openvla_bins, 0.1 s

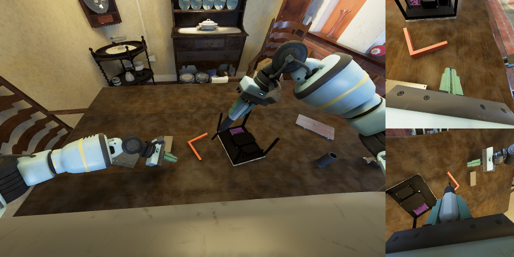R 160 -57 471, -40 60 69, -92 -21 -34, 33. L -90 146 609, 70 43 57, -6 83 -55, 2. Base. Camera 629, 0 -64 -77

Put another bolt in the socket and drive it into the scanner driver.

117 137 126 128 123 133 52 131 128 127 122 125 121 0 128 128 128
